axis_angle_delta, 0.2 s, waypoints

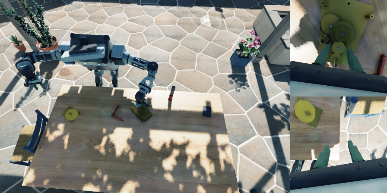R 439 -403 1037, 13 1 -99, 24 -97 3, 47. L 465 476 843, 1 -2 -100, 71 -71 2, 46. Base. Camera 1120 568 2187, -50 -3 -86, -7 100 0

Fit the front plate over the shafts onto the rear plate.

right position: 0.0 0.0 0.0
left position: 0.0 0.0 1.8; rotation: -0.43 0.86 0.26 0.1
base: 0.0 0.0 0.0
